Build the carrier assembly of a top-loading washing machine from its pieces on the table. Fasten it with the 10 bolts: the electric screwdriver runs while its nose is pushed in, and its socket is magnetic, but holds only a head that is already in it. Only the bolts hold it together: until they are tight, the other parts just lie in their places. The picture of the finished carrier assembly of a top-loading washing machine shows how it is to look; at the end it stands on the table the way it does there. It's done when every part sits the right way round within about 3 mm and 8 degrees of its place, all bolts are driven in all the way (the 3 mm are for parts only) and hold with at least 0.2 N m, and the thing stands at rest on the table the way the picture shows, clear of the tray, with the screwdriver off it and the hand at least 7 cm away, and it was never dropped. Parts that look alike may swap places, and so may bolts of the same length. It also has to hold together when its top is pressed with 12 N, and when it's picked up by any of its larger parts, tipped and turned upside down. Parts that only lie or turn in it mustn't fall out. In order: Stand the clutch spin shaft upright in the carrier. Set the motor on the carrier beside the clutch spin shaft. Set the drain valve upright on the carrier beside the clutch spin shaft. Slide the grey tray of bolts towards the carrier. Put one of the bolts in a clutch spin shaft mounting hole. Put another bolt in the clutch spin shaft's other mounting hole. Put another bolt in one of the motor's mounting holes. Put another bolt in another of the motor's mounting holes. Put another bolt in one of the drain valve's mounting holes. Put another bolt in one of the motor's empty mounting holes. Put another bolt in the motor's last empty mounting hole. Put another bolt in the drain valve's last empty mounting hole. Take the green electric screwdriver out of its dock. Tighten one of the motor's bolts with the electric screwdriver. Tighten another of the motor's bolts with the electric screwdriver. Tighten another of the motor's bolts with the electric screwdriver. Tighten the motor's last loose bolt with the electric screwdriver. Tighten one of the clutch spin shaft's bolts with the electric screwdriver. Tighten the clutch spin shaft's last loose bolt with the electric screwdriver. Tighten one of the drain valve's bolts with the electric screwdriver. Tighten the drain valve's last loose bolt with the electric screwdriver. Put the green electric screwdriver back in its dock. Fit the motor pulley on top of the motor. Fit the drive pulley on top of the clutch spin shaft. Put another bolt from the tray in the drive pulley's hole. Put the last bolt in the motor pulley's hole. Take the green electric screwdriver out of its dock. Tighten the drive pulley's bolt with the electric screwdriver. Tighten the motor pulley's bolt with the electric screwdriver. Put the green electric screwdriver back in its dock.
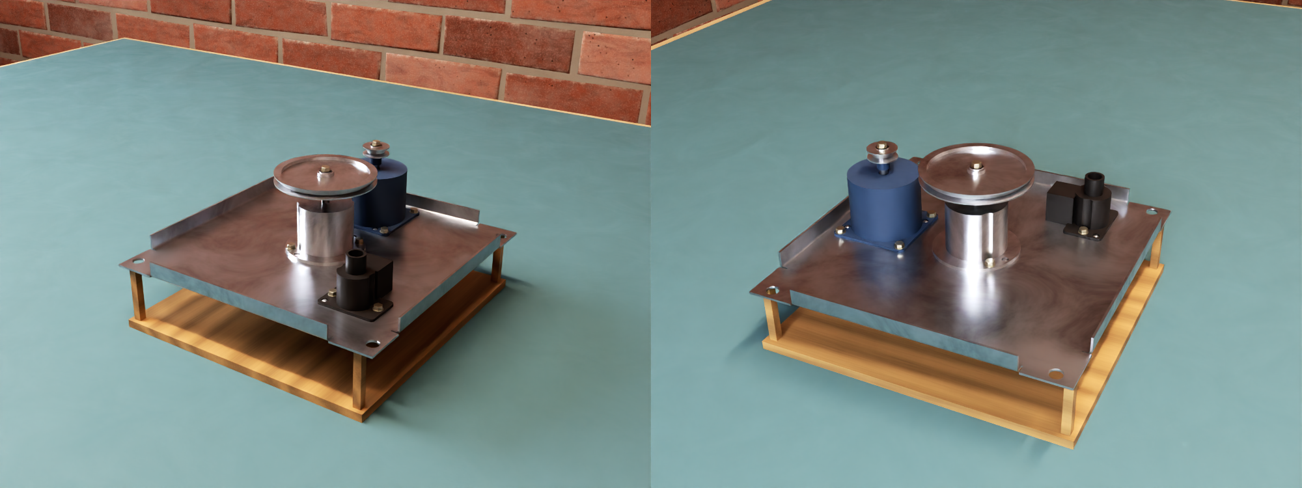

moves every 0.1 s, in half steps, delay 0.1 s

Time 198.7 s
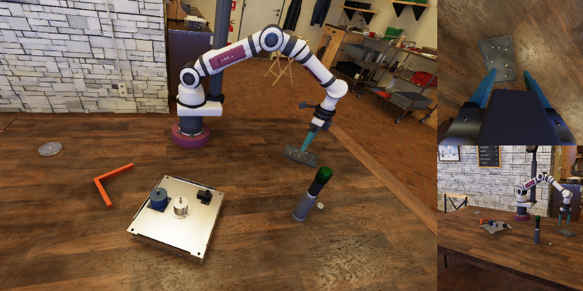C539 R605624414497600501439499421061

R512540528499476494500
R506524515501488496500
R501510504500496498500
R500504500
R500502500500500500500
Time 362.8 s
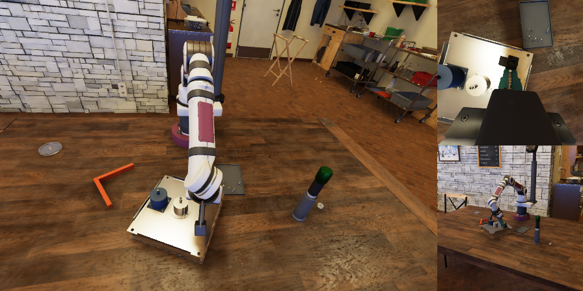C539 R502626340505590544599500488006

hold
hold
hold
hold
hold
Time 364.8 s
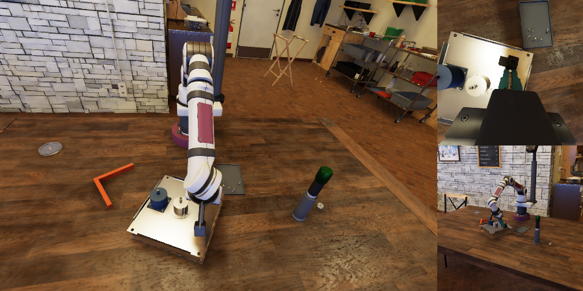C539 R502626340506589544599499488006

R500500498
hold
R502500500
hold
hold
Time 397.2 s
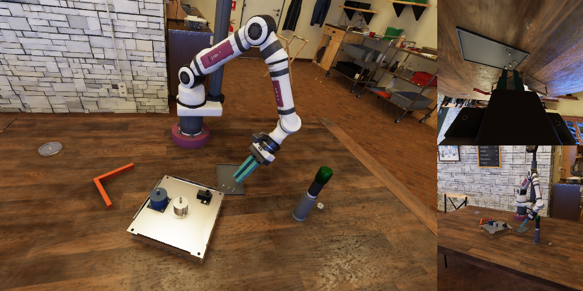C539 R529631369446580476541500409012

hold
hold
hold
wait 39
R498502500502498500503
R492508497
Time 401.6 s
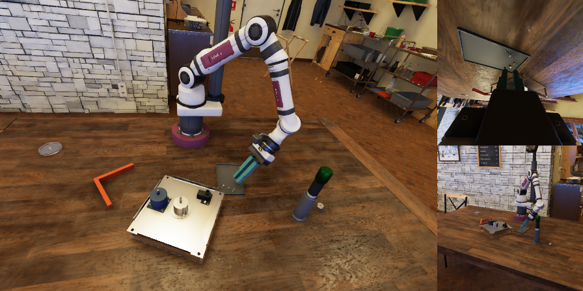C539 R529631369446581476541500409012

R485516494500496500500
R476524488500492500497
R474528488500492500500
R479524491500494500500
R487520494
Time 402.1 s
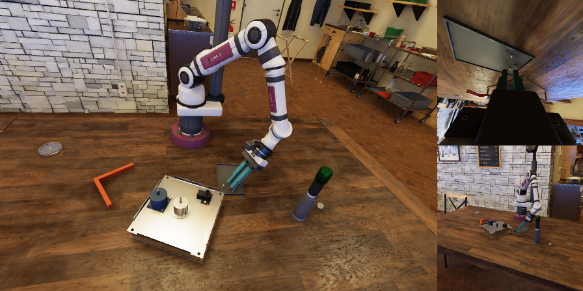C539 R523637366448581474546501411010

R494516497
R498510500
hold
hold
R500500500500500500490
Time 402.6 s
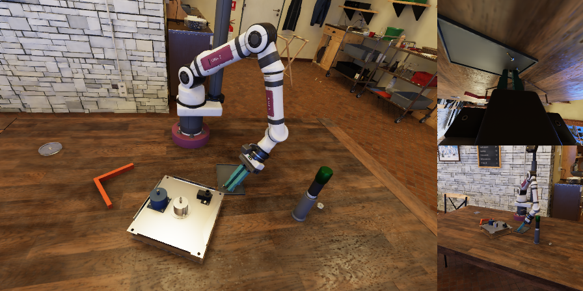C539 R523640366448581473546501411010

hold
hold
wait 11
R500496500
R500492502
R502488510500498500500
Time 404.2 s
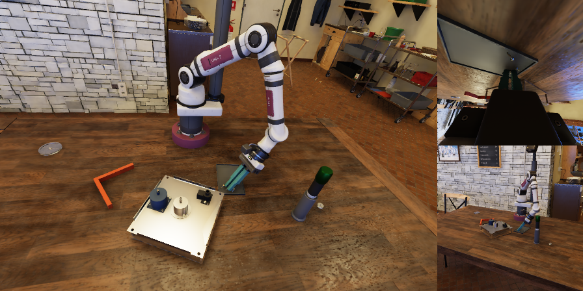C539 R523639366448581473546500411006

R506488527500494500500
R507494535500492500500
R507506533500492500500
R504512525
R502512512
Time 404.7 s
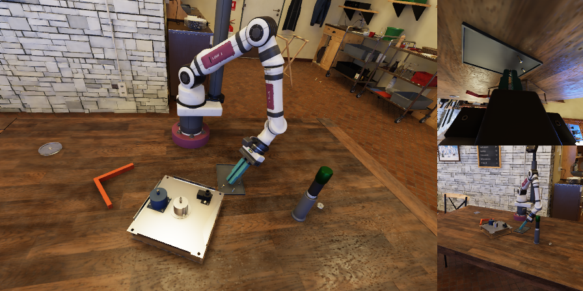C539 R524638373449581469551500414006

R502508502502500500514
R502504500500500500506
R500500500
hold
hold
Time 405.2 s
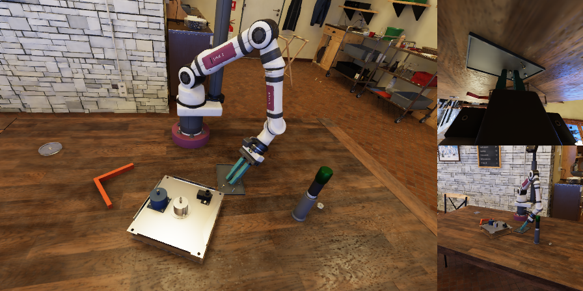C539 R524640374449581470551500414012

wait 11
R500498500
R502496500500498502500
R505492505495496509500
R511488508489494519500
R518486513481490531500
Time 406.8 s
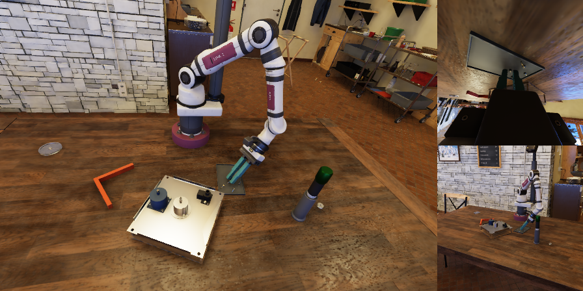C539 R525639375448579468552500415012

R528490518471486544500
R529492521467484545500
R527494520468484540500
R520496517478488527500
R512500512485494516500
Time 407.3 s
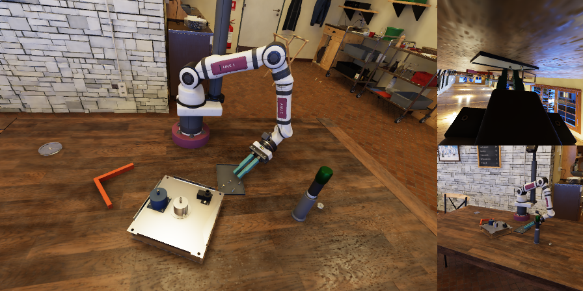C539 R532636380430543443563500422012

hold
hold
hold
hold
hold
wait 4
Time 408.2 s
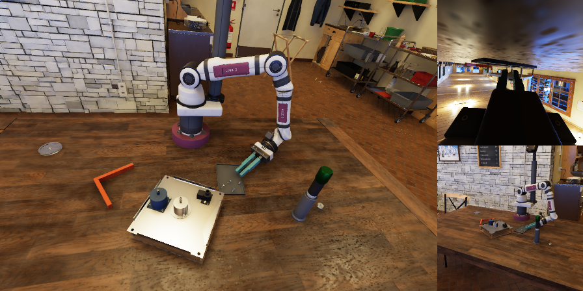C539 R533636381429538441564500423012

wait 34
R496500497
R489500492500498500500
R480502483
R471504475500496500500
R469506475
R474510482
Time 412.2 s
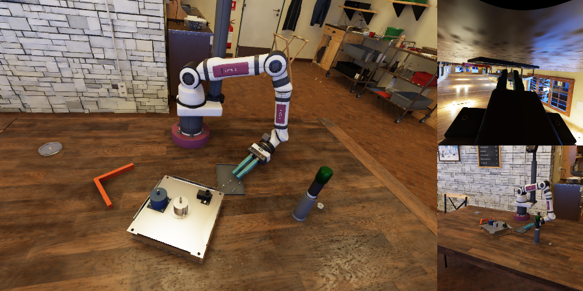C539 R528637377430538439566500425012

R483512489500498500500
R491512495
R496510497
R500504498
hold
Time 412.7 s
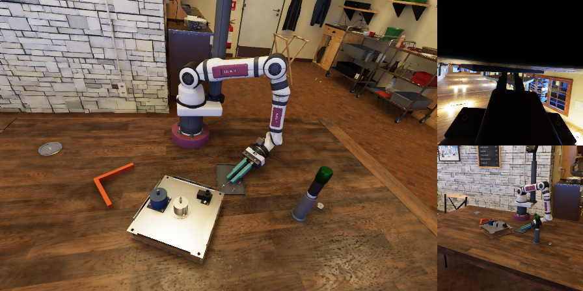C539 R524639374431538438566500425012

hold
R500502500500500500488
hold
hold
hold
hold
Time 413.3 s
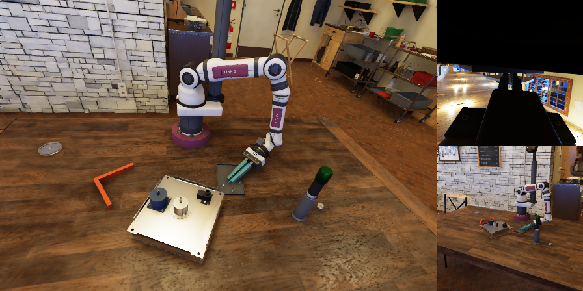C539 R524639374431537438566500425006

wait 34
R500500500
R500496498
R501490496502500500500
R499474494504502499500
R494458487507506495500
R482440475511510492500
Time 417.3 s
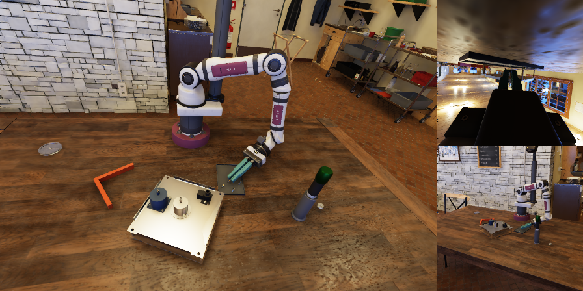C539 R524634373431541441565501424006

R471428465518514491500
R464428458522516487500
R457432453523518483500
R449438448523518479500
R443446447524518477500
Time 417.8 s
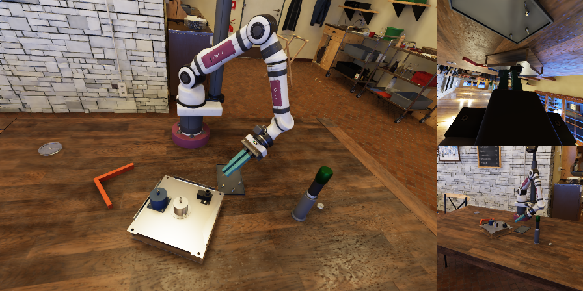C539 R514616361432562462554508416006

R437454448522520475500
R433460449523520471500
R427470450521518469500
R423476450517518468500
R418482453515518466500
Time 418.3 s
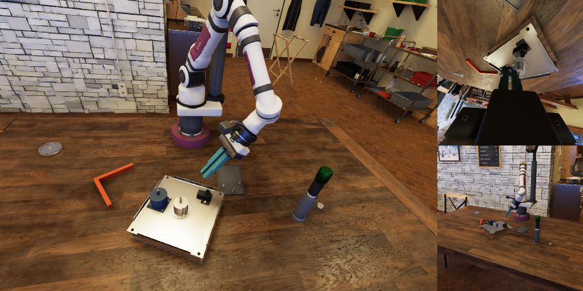C539 R496606348449585488542512410006

R415488459513518466500
R410498464509516465500
R410508466506516464500
R412520470503514466500
R417532477501514468500
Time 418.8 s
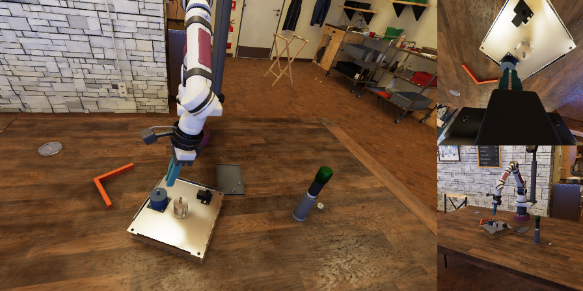C539 R473607338479598501531508405006

R426542484499512469500
R439548489496512473500
R462552494497508483500
R484550498498504490500
R502546500
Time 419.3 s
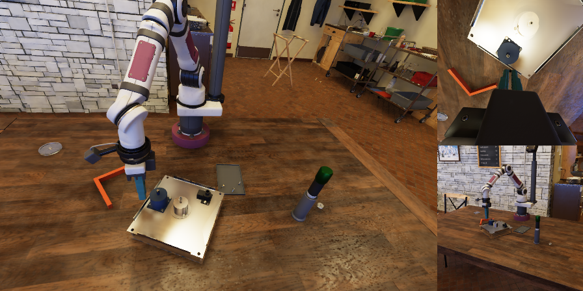C539 R460618335499600501524501403006

R510536504498502498500
R510522504
R508512501
hold
hold
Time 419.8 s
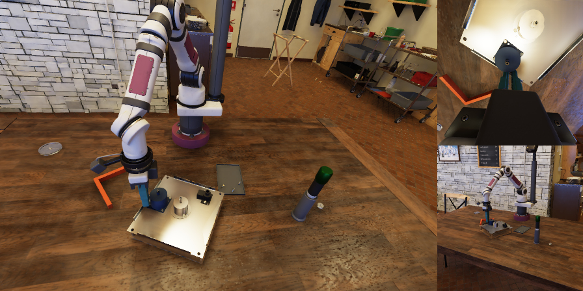C539 R462624336501600500523500403006

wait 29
R502502500
R502504500
R500504500
R500504500
R498504500
R498506500
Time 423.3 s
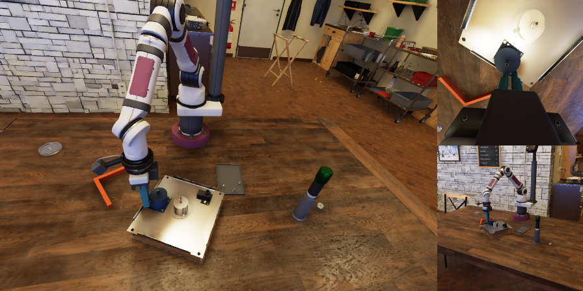C539 R462625336501600500523500403006

R498506500
R500504500
R500504500
hold
hold
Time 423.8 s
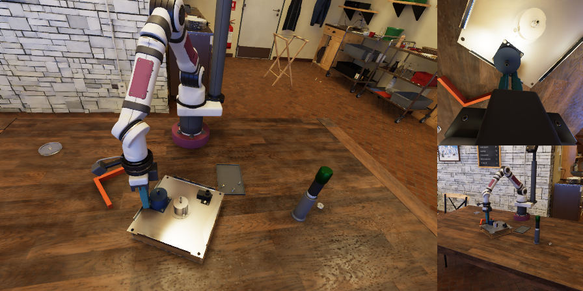C539 R462626336501600500523500403006

hold
hold
hold
hold
hold
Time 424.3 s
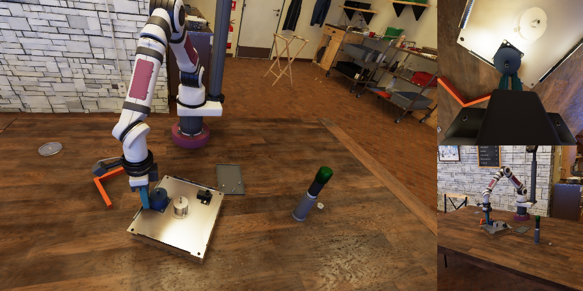C539 R462627336501600500523500403006

R498500500500500500515
R498500500500500500504
hold
hold
hold
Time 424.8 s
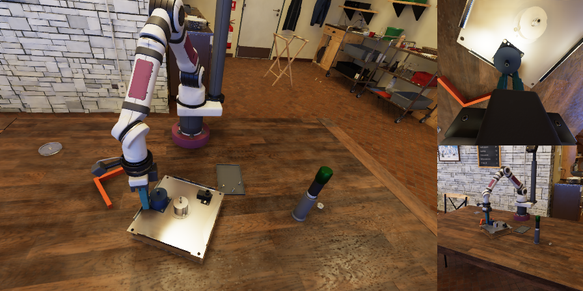C539 R461627336501600500523500403010

hold
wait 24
R500496500
R496492499
R490482496
R486472496
